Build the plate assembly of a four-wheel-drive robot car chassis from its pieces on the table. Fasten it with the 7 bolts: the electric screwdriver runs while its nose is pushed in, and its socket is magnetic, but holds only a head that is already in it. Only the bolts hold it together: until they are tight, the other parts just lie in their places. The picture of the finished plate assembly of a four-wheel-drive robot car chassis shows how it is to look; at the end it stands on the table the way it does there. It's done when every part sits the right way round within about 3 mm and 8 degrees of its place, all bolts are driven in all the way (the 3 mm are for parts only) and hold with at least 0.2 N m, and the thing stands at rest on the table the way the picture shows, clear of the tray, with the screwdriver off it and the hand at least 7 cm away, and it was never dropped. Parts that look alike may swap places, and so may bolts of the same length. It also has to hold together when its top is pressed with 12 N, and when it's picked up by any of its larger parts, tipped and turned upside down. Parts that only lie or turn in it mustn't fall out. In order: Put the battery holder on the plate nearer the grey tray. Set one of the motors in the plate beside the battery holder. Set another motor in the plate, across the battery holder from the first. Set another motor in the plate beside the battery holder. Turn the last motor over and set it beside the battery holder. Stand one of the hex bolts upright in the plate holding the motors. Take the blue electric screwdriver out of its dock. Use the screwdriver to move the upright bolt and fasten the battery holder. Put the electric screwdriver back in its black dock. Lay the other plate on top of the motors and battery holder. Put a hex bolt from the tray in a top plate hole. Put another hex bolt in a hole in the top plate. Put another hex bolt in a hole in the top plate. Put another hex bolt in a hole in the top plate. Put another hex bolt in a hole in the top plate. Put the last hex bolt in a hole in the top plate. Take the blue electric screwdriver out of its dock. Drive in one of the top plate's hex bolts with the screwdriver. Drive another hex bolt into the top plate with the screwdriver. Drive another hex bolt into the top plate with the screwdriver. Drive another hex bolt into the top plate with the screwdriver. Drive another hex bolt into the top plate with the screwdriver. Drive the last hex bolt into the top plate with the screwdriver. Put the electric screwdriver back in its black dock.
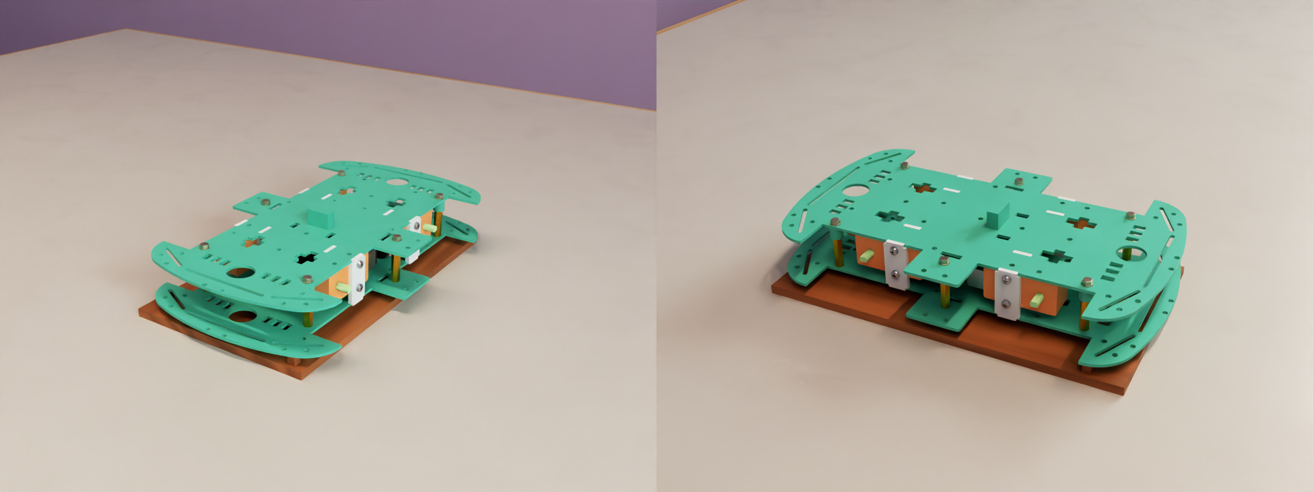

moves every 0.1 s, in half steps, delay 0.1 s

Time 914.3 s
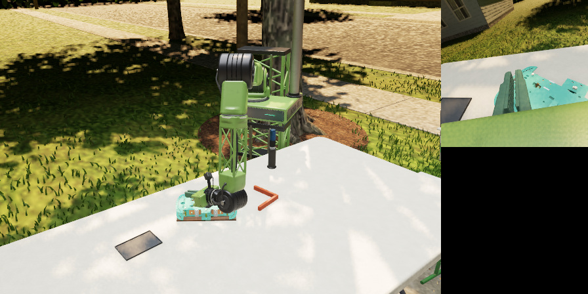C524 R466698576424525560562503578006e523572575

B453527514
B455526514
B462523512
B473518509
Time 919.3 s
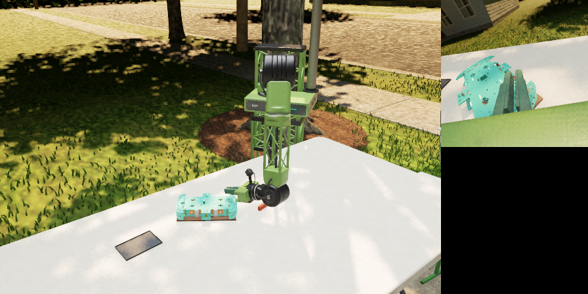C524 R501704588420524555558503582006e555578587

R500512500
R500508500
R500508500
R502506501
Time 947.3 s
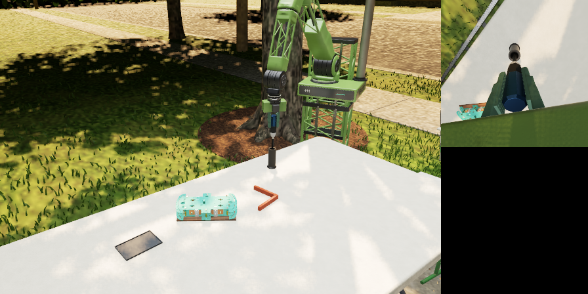C524 R565666673500600500600500510028e594499717

R478462470500504500500
R467484455500506500500
R457504443500508500500
R449522434500510500500
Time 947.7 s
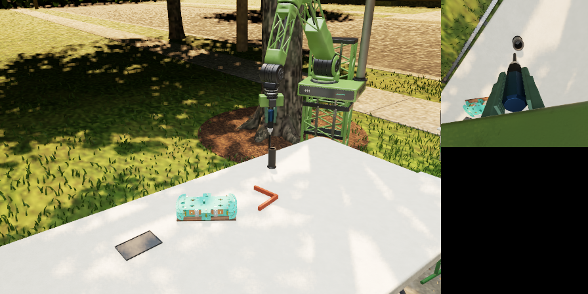C524 R558661664500600500600500505028e593501716

R446534428500510500500
R452534434499508502500
R458532442499508502500
R469524457499506502500
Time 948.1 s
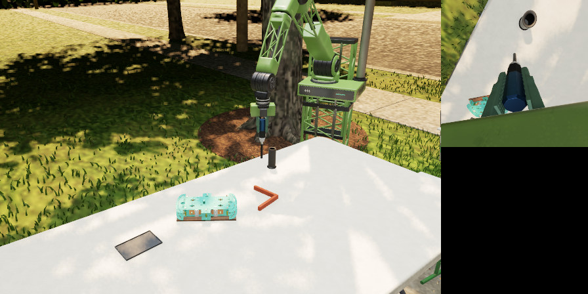C524 R547668649500600500600500498028e586513707

R480516472497504500500
R489506485
R495502496
hold
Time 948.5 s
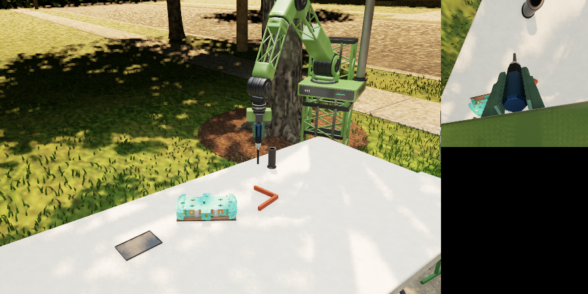C524 R544671645500600499600500496028e584517705

hold
hold
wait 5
R501498498
B504499501
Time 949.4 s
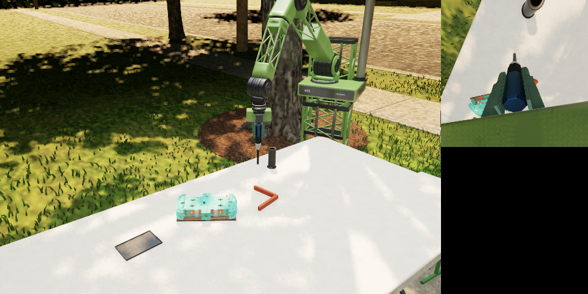C524 R544671645500600499600500496028e584517705

B512495503
B521490506
B531485509
B540481511
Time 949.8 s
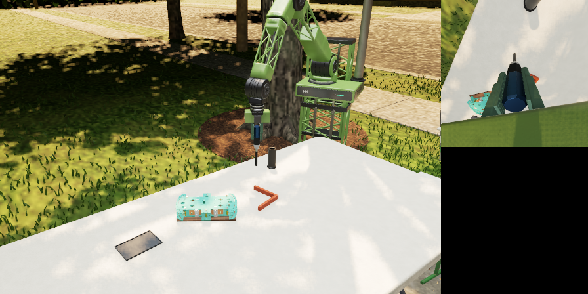C524 R539671638500600499600500498028e579517698

B547477513
B552474515
B555472516
B556470517
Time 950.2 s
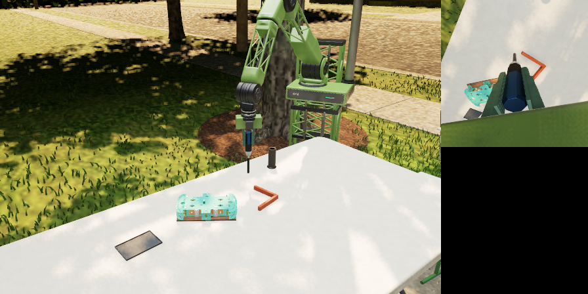C524 R527671618500600499600500503028e564517680

B556470517
B554470516
B551470515
R499498502 B545473513
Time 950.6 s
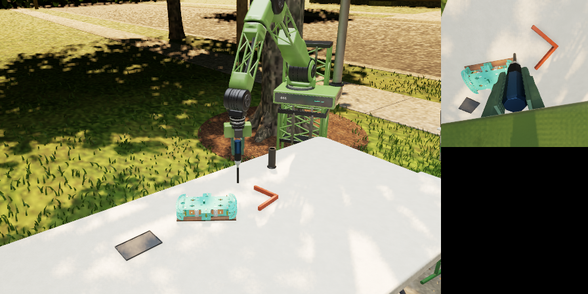C524 R516671599500600499600500507028e552517665

B538477512
B531481510
B522486507
B513491504
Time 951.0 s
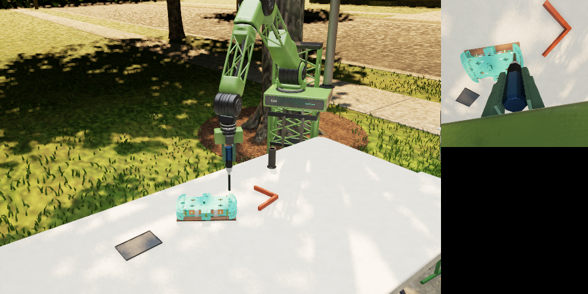C524 R506671584500600499599500511028e538517649

hold
hold
hold
hold
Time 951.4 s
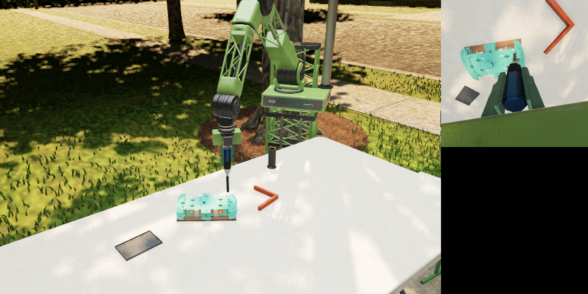C524 R506671583500600499599500511028e538517648

hold
hold
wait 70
R499500502
R497504503
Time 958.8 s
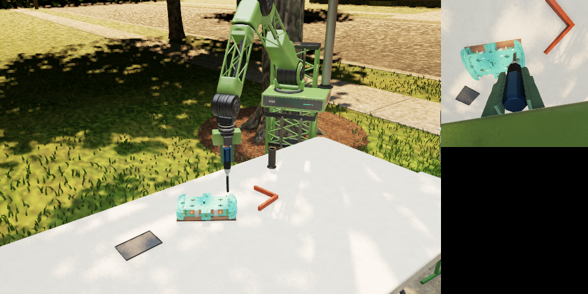C524 R506671583500600499599500511028e537517648

R498508506
R498514509
R496516510
R495516509
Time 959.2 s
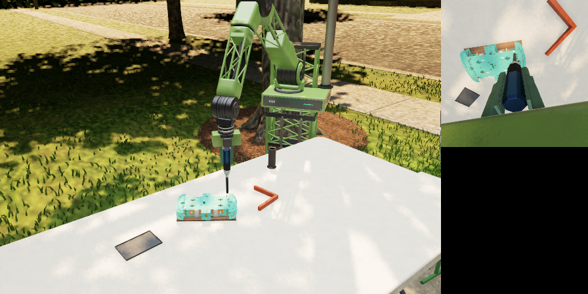C524 R505674585500600499599500511028e536519647

R498512506
R500506503
R502504501
R500504500
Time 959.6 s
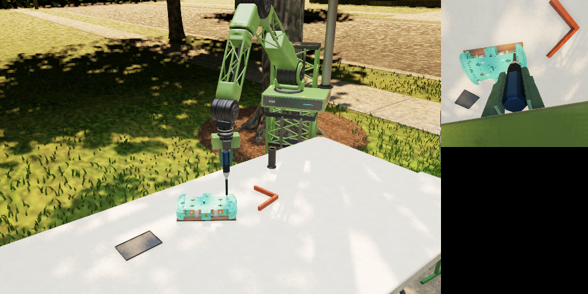C524 R505677586500600499599500511028e535520647

hold
R500502500
R500504500
R500506500
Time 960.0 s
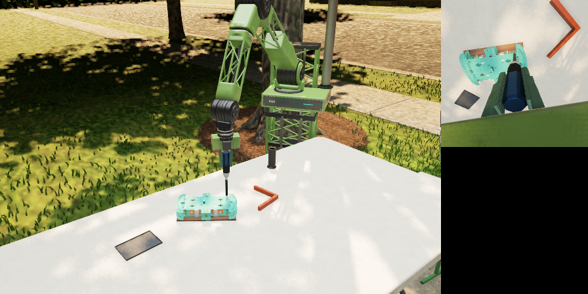C524 R505677585500600499599500511028e535520646

R500506497
R500506497
R501508496
R503508497
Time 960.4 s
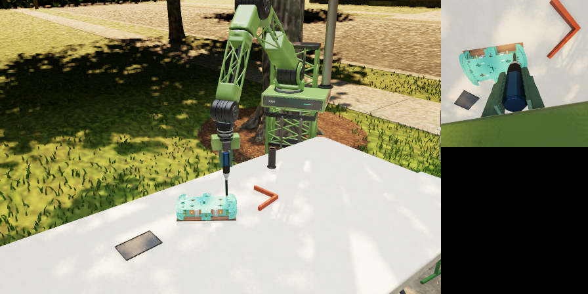C524 R505677585500600500599500511028e535521646

hold
R503506500
R502506501
R500506503
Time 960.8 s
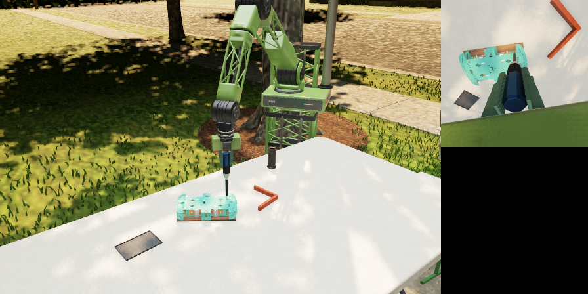C524 R505678585499600500599501511028e535520646

hold
R499506502
R497508500
hold
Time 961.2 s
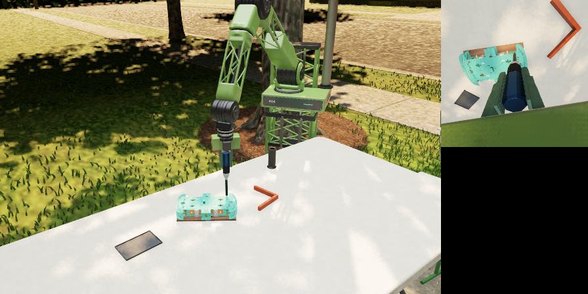C524 R505678586500600499599500511028e535521646

R498506496
hold
R500508497
R501508498
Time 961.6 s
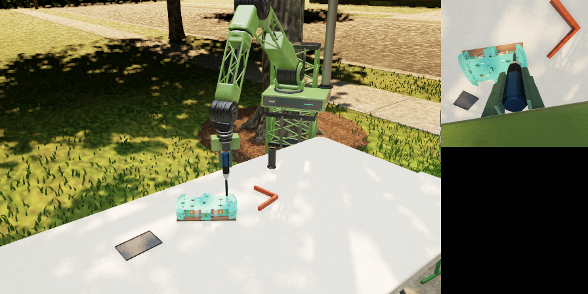C524 R504678585501600499599499511028e535521646

hold
R502506501
hold
R500508500
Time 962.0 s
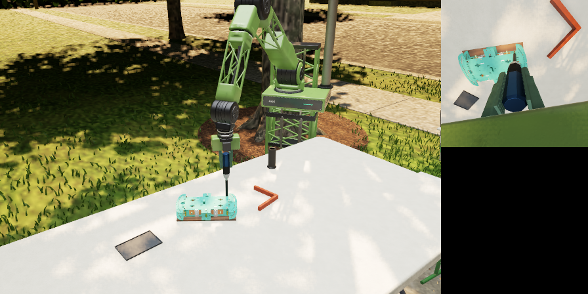C524 R505678585500600499599500511028e535521646

hold
R500508500
hold
R500508500
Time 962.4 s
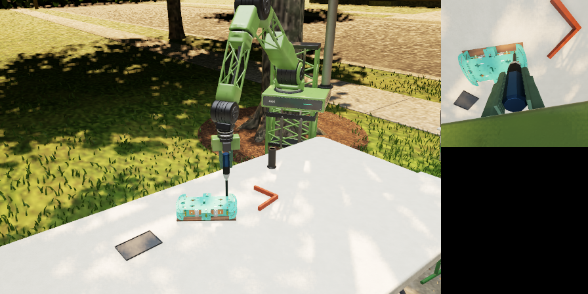C524 R505678585500600499599500511028e535521646

hold
R500508500
hold
R500508500
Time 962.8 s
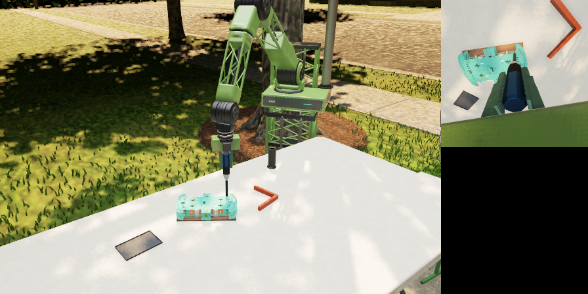C524 R505679585500600499599500511028e535521646

hold
R500508500
hold
R500510500
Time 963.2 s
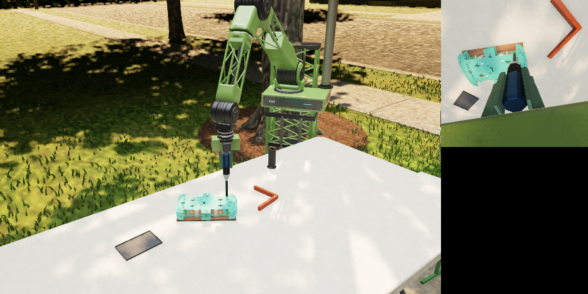C524 R505679585500600499599500511028e535521646

hold
hold
hold
R500510500
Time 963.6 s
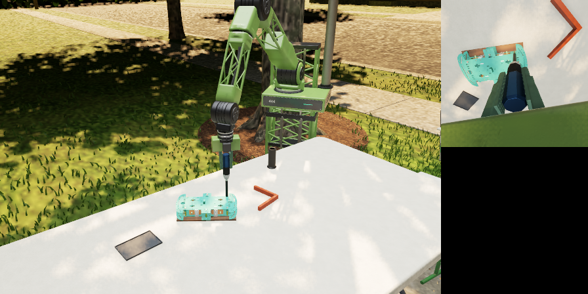C524 R505679585500600499599500511028e535522645

hold
hold
hold
hold
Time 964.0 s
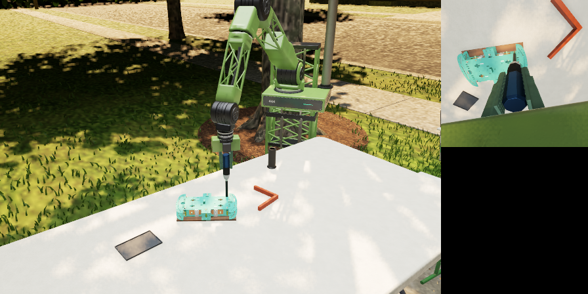C524 R505679585500600499599500511028e535522645

hold
hold
hold
hold
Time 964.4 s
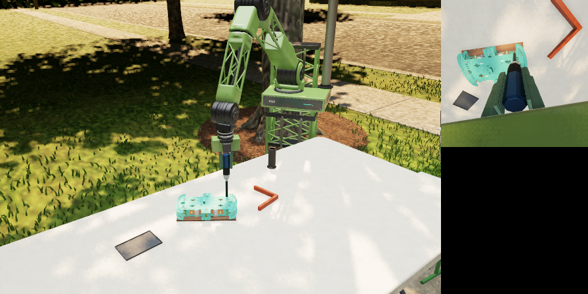C524 R505679585500600499599500511028e535522645

hold
hold
hold
hold
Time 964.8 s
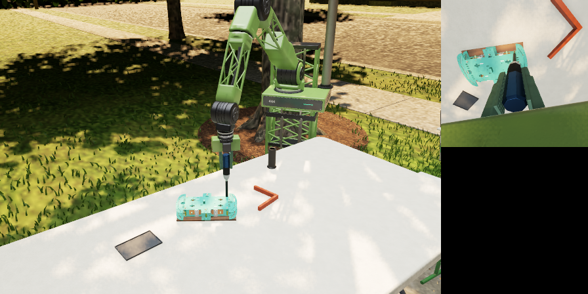C524 R505679585500600499599500511028e535522645

hold
hold
hold
hold
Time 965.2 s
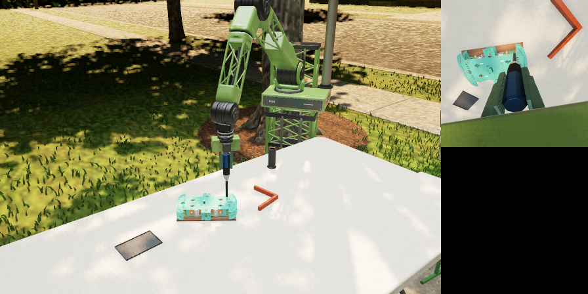C524 R505679585500600499599500511028e535522645

hold
hold
hold
hold
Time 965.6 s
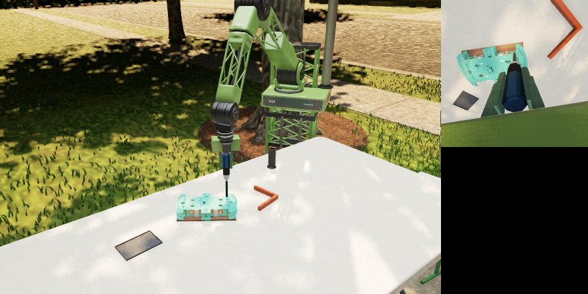C524 R505679585500600499599500511028e535522645

hold
hold
hold
hold
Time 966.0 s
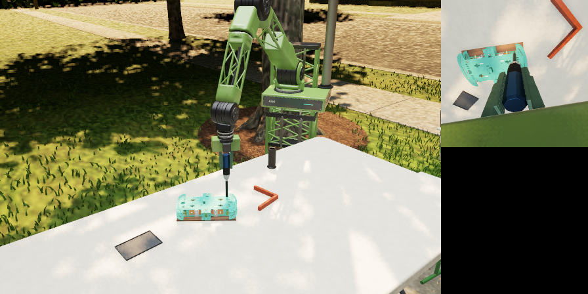C524 R505679585500600499599500511028e535522645

hold
hold
hold
hold
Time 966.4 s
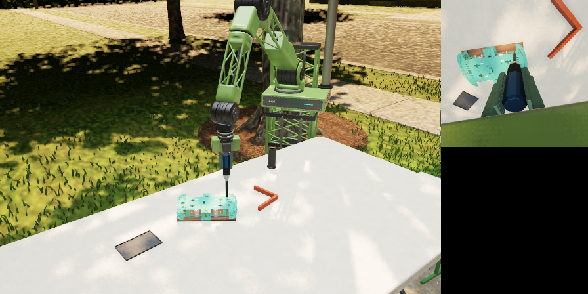C524 R505679585500600499599500511028e535522645

hold
hold
hold
hold
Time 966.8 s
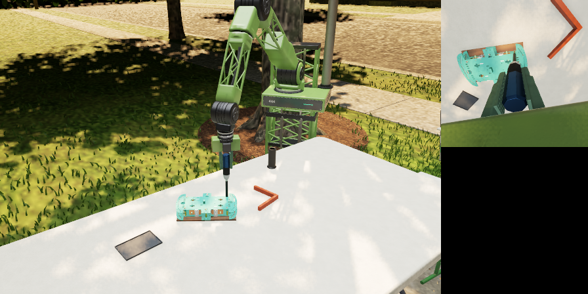C524 R505679585500600499599500511028e535522645

hold
hold
hold
hold
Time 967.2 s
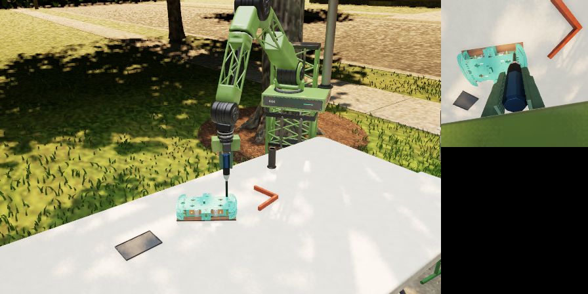C524 R505679585500600499599500511028e535522645

hold
hold
hold
hold
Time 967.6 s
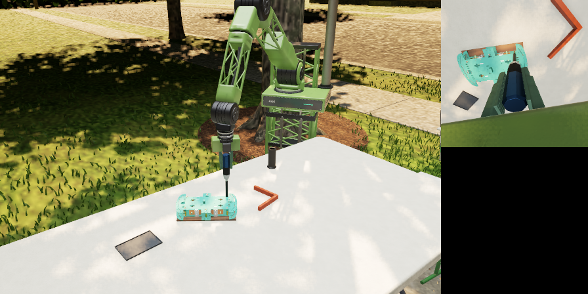C524 R505679585500600499599500511028e535522645

hold
hold
hold
hold
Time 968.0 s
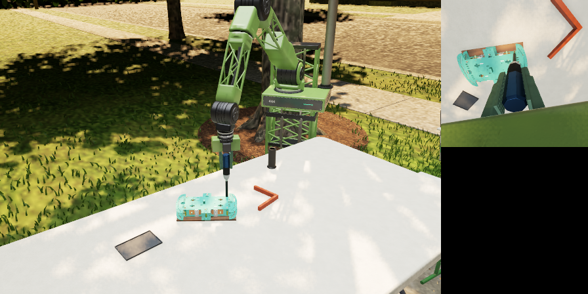C524 R505679585500600499599500511028e535522645

hold
hold
hold
hold
